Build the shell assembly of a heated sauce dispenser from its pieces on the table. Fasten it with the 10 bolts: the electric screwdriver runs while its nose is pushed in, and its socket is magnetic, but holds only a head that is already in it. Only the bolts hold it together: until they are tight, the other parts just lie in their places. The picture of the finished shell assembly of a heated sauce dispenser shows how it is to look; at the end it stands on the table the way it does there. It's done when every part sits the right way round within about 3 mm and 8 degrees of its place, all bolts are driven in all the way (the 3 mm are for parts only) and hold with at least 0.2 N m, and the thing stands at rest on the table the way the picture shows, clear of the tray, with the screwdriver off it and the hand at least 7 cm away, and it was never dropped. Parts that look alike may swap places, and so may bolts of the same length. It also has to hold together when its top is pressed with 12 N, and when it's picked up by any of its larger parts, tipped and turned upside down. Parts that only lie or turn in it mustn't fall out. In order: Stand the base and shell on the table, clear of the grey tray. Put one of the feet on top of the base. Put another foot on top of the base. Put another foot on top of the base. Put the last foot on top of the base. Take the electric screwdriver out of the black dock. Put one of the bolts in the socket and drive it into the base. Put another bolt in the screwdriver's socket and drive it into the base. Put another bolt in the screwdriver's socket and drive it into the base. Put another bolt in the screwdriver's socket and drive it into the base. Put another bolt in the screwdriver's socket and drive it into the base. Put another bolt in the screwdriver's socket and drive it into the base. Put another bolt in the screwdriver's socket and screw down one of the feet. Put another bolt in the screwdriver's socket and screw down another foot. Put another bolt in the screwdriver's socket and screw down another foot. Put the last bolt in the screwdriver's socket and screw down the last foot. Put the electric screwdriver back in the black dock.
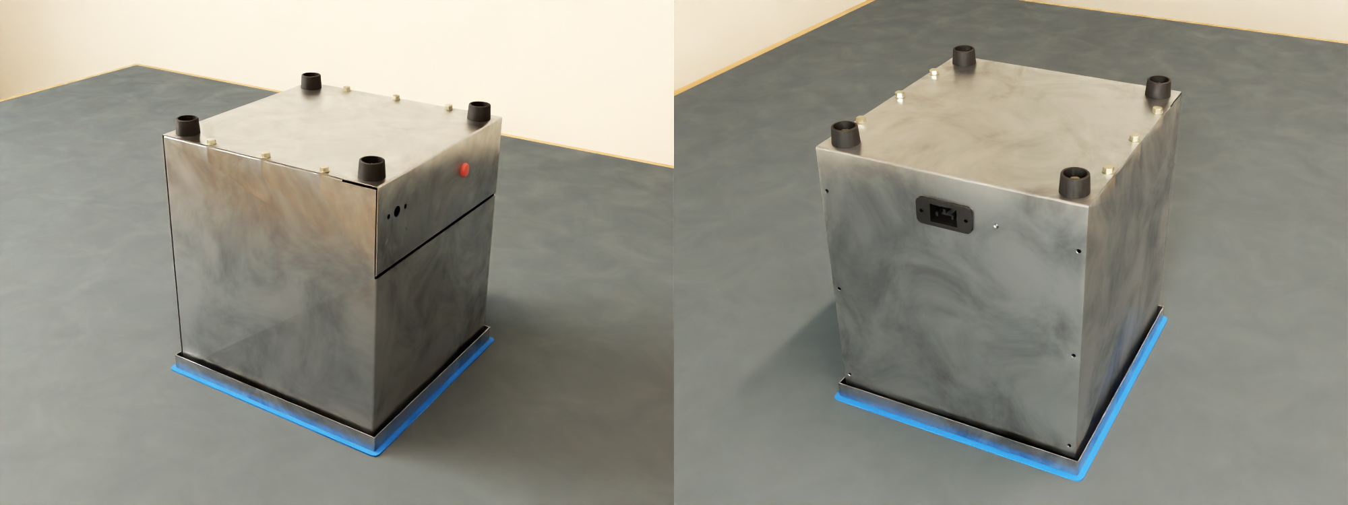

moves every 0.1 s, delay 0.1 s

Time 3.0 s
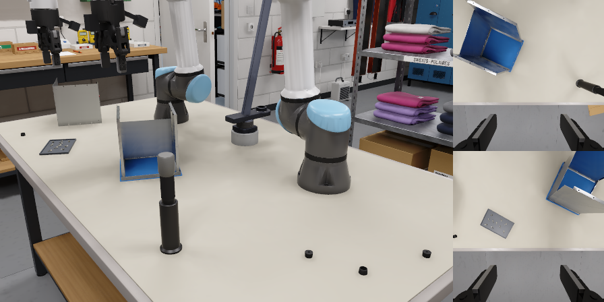C521 R370554570500600499562499421085 L432546507500600499562499421086

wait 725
R500500500500500500460
R499501504500500500460
R498503510500501500460
R495505520500502500479
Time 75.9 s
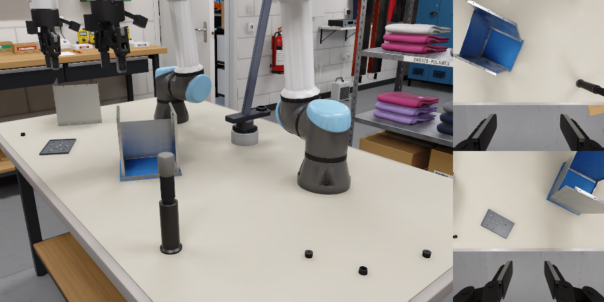C521 R369554571500600499562499421039 L432546507500600499562499421086

R491507530500503500500
R489509538500505500500
R487511544500505500500
R487512547500505500500
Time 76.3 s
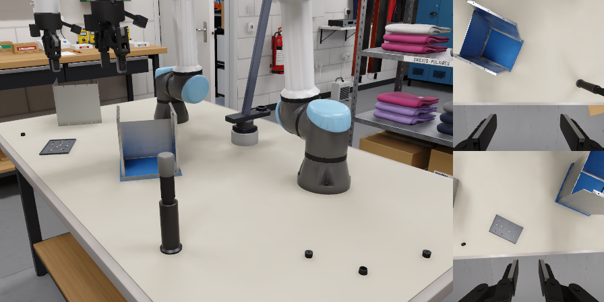C521 R365558585501600499557499418030 L432546507500600499562499421086

R487511546501505500500
R488511547501506501500
R488512547501506501500
R487511547500505500500
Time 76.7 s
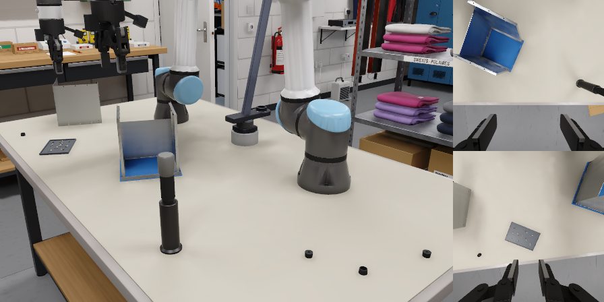C521 R360563606500600499550499413030 L432546507500600499562499421086

R486511547501505500500
R486512547501505500500
R487512548501505500500
R487512548501505501500
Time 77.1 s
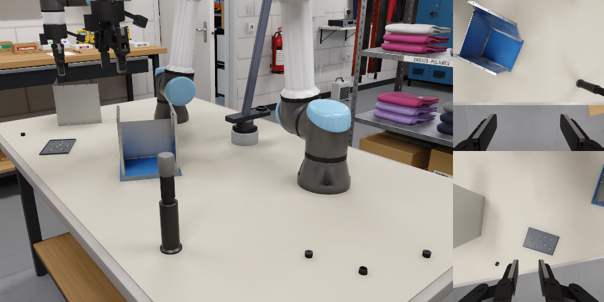C521 R354568627501600499543498410030 L432546507500600499562499421086

R486512547501506501500
R487512548501506500500
R487512548501505500500
R486511548501505501500
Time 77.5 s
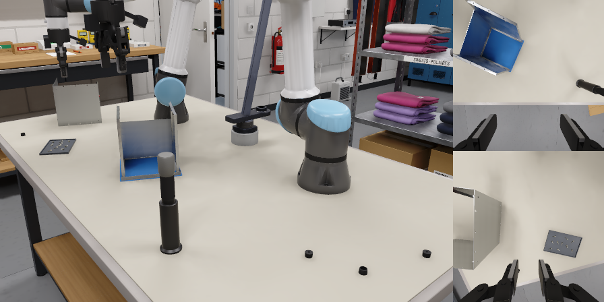C521 R348574648500600499536499407030 L432546507500600499562499421086

R486511547501505500500
R488510544501505500500
R489509537501504500500
R492507528501503501500
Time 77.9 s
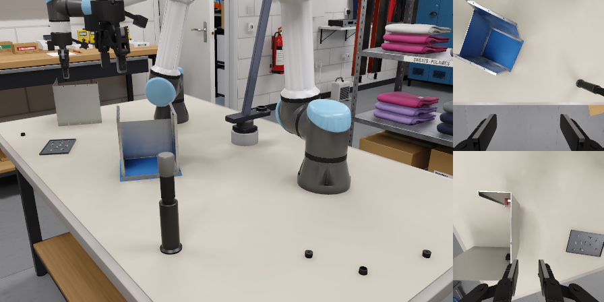C521 R343578667500600499529499404030 L432546507500600499562499421086

R495505518501502501500
R497502508
R499501502
hold
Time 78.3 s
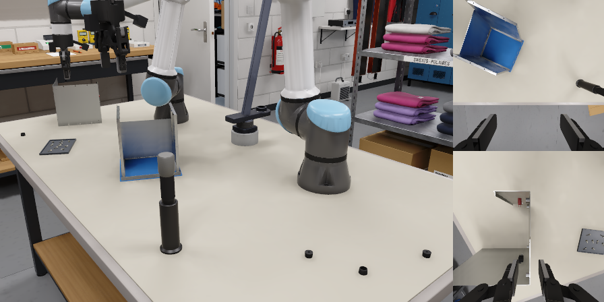C521 R341580674500600499526499404030 L432546507500600499562499421086

hold
hold
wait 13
R500501500
R500504500
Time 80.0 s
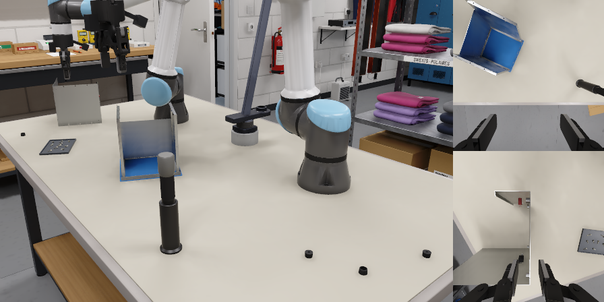C521 R341580674499600499527500404030 L432546507500600499562499421086

R500510500
R500518500
R500523500
R500523500
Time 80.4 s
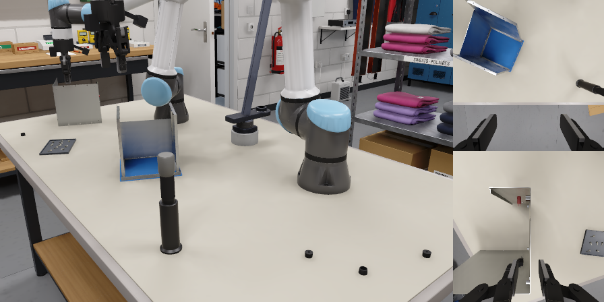C521 R341586674500600499527500404030 L432546507500600499562499421086

R500520499
R500513499
R500508500
hold
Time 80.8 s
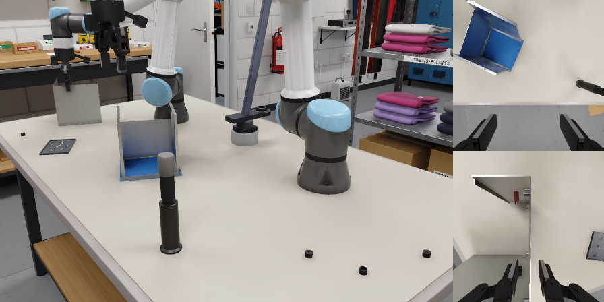C521 R341594674500600499527500404030 L432546507500600499562499421086

hold
R500499500500500500470
hold
hold
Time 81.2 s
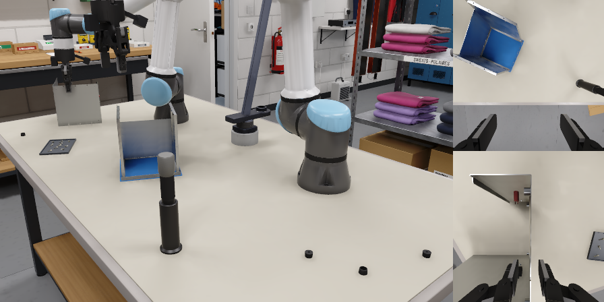C521 R341594674500600499527500404019 L432546507500600499562499421086

hold
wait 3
R500496500
R500490500
R501480499
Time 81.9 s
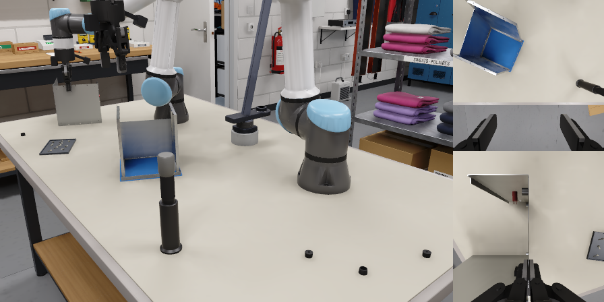C521 R341593674500600499526500404000 L432546507500600499562499421086

R502472497
R507474487501497500500
R513482475501494500500
R519491465500492500500
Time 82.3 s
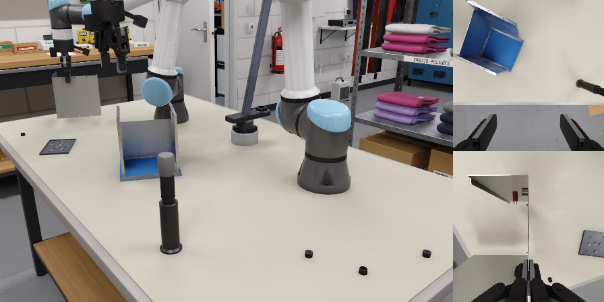C521 R342584671500600499528499404000 L432546507500600499562499421086

R522495459500491500500
R522498457500490500500
R522498456500490500500
R523500456500490500500
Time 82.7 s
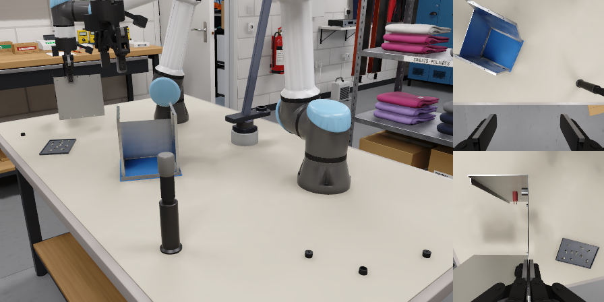C521 R351582654500600500540500409000 L432546507500600499562499421086

R523500456500490500500
R523500456499490500500
R523499457499490500500
R523498456499490500500
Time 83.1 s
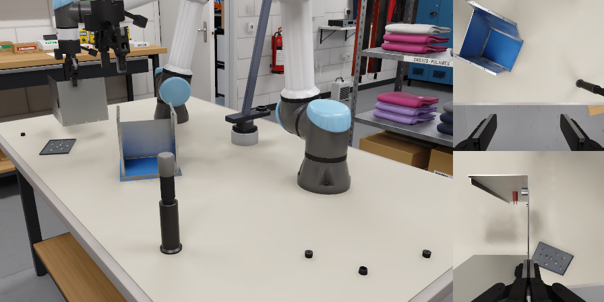C521 R361582635500600500554500416000 L432546507500600499562499421086

R522499456500491500500
R522499456500491500500
R523500456499490500500
R522499457499490500500
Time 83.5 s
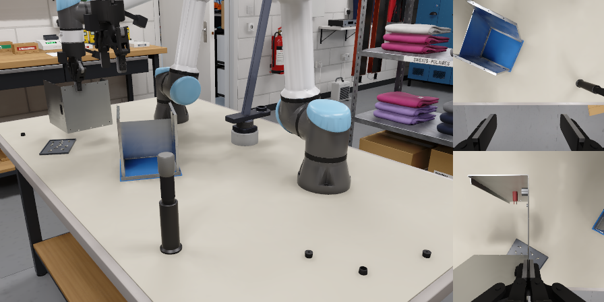C521 R371582616500600500565500424000 L432546507500600499562499421086

R521499457500490499500
R521499457500490499500
R522500455499490500500
R523499455499490500500
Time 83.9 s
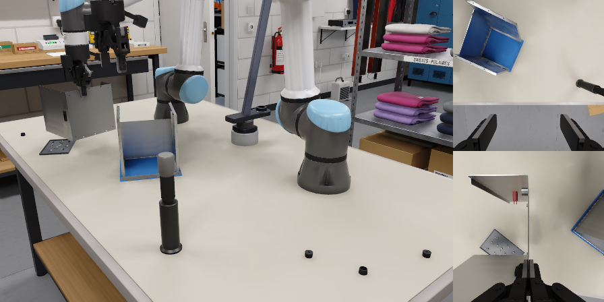C521 R381582597501600500576500435000 L432546507500600499562499421086

R523498457499490500500
R522498457499491500500
R521499458500491500500
R518503464500492500500
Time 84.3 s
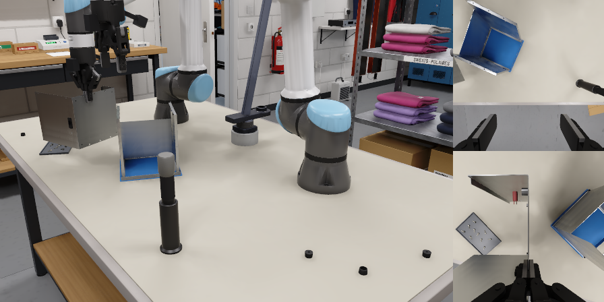C521 R391582578500600500585499447000 L432546507500600499562499421086

R514508472499494500500
R507510485499497500500
R502510495
R500507500
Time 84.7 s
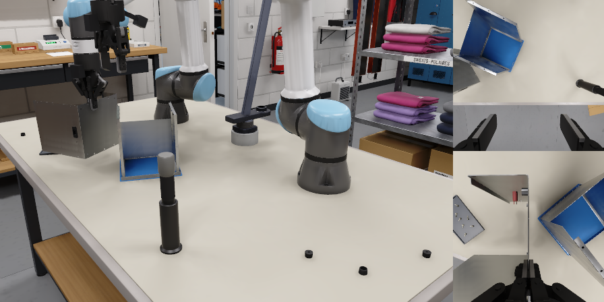C521 R398585566501600500589499455000 L432546507500600499562499421086

hold
R499498500
hold
hold
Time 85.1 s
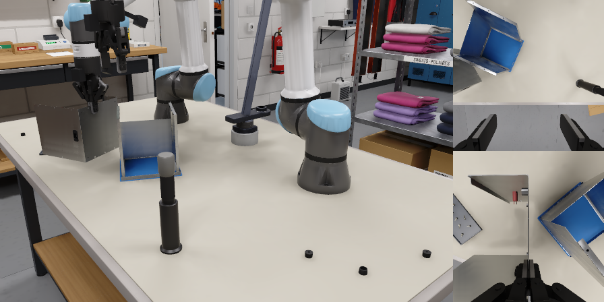C521 R398587566501600499589499455000 L432546507500600499562499421086

hold
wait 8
R500499500501500501500
hold
hold
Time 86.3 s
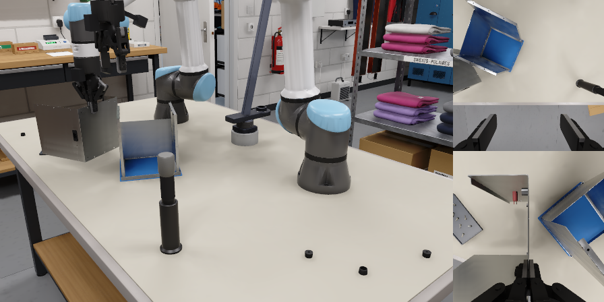C521 R398587566501600500589499455000 L432546507500600499562499421086

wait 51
R500502500500500501500
R500507500
R500511500500499501500
R500512499
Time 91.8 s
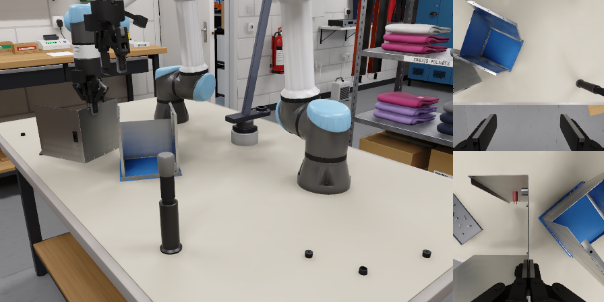C521 R398589566500600500589500455000 L432546507500600499562499421086

R501511500500500501500
R500508500
R500503500 L498503502501500500500
R500502500500500500516 L494506504503500501500
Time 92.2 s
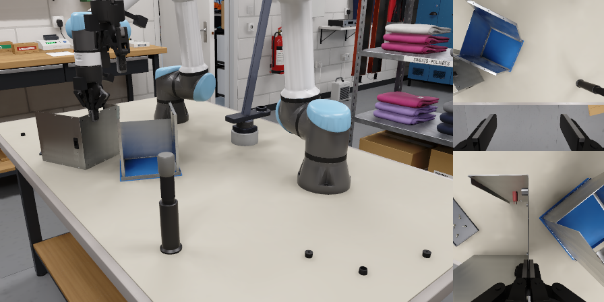C521 R398594566499600499589500455000 L432546507500600499562499421086

R500501500500500500500 L488513509506499501500
L482519514508498502500
R501496500 L475526518511498503500
R501491501 L471529520513498504500
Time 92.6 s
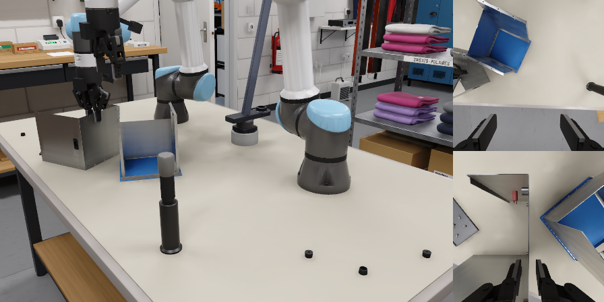C521 R398594566499600499589501455022 L427552510499600507563506423086

R501481501 L470532521514497504500
R501471501500500500491 L470532521514497504500
R505470512500499505500 L470533522514498504500
R509477526500498511500 L470533522515498504500
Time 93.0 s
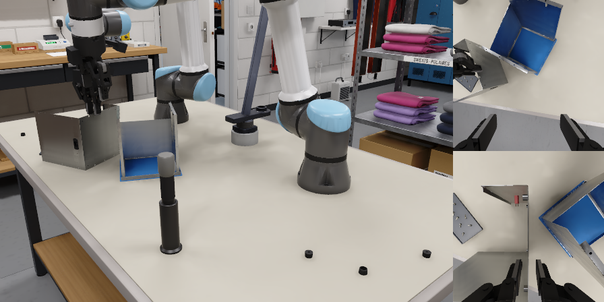C521 R398586566499600499589501455019 L414565519493596526565524428086

R513486537500497515500 L470534522515497504500
R514495543500497518500 L470534522514497504500
R515501544500496519500 L470532522514497505500
R515505544500496520500 L470532522515497505500
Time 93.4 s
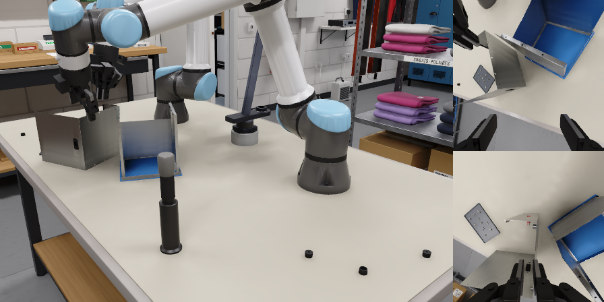C521 R403579580478598498589519459013 L401580529488589545566541437086

R514515540500496522500 L469532523515497504500
R511528532500496523500 L469532523514497504500
R507539523500496523500 L469533522514497505500
R504544514500497522500 L470532521515497505500
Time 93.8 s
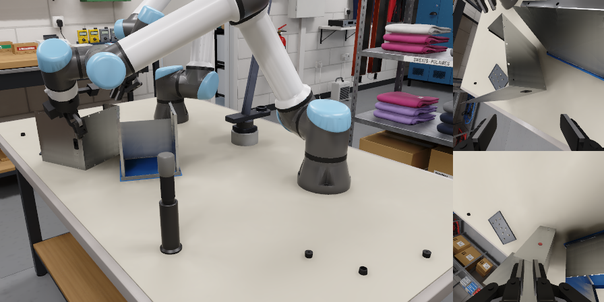C521 R409585597450586495582545464013 L388594539482577561566556449086

R502542508500497519500 L473528519513497504500
R502536506500497515500 L477525517511498503500
R501527505500498511500 L482518513509498503500
R500517503500499508500 L489511507506498502500
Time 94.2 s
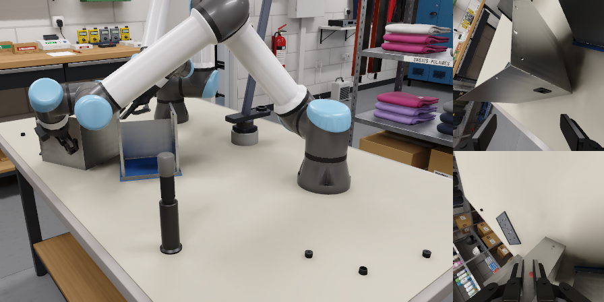C521 R410603601429570491568565467013 L376606547477563574565567463086

R500510502 L495505503503499502500
hold
L500500500
hold
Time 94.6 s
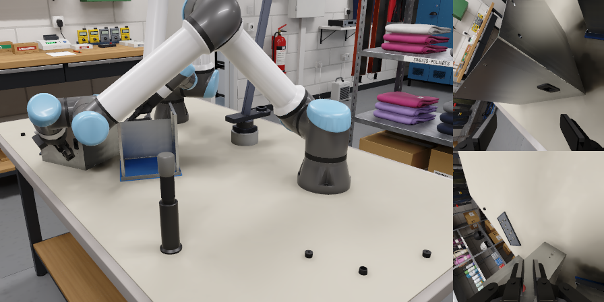C521 R410607602424565491564570468013 L373609549474559577563570467086

hold
hold
hold
hold
hold
hold
R500500500
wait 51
R499501499 L500500501
R497502498 L500502504
R494504496 L500503508
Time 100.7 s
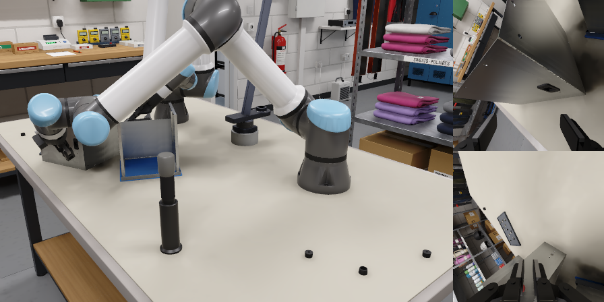C521 R410607602424565491564570468013 L373609549474559577563570468086

R491506494 L501505512
R489506493 L501506514
R490505494 L501506512500499500500
R493504496 L501503509
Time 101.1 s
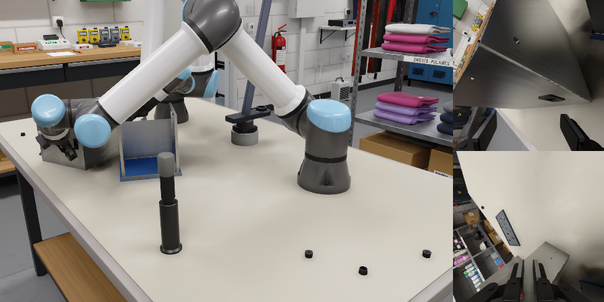C521 R406610600424565491564570468013 L373611554474559577563570468086

R496502497 L501501506
R498500496 L501500504
R499500496 L501500503
R499500497 L501500503
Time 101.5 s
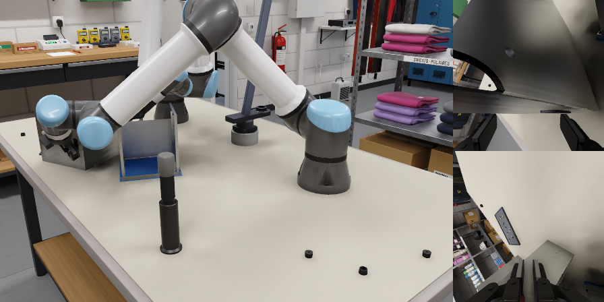C521 R404611598424565491564570468013 L374612557474559576564570468086

R498500496 L502500504
R498500495 L503500506
R497500495
R497499494 L503499507
